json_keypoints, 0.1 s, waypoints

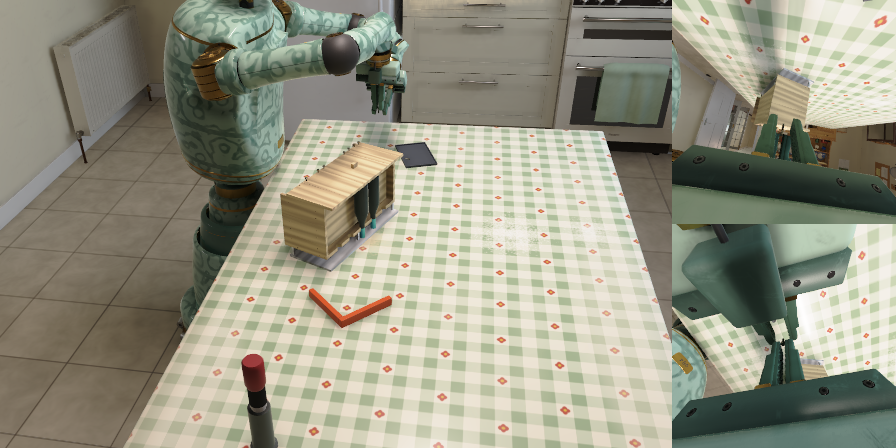R 438 20 975, 0 0 -100, 100 -9 0, 6. L 440 38 954, -8 -82 -57, 100 -9 0, 20. Base. Camera 699 -1741 1723, -18 82 -54, 98 19 -4
{"right": {"points": [438.7, 20.1, 1094.6, 425.8, 21.1, 974.6, 451.2, 18.9, 974.6]}, "left": {"points": [449.0, 136.1, 1022.1, 459.6, 36.0, 953.9, 420.1, 39.6, 954.0]}, "base": [0.0, 0.0, 0.000]}

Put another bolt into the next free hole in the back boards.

{"right": {"points": [438.4, 18.3, 1096.1, 425.6, 19.2, 976.0, 451.5, 16.7, 976.1]}, "left": {"points": [449.5, 138.1, 1022.1, 460.7, 38.2, 953.6, 421.2, 41.9, 953.3]}, "base": [0.0, -0.2, 0.000]}
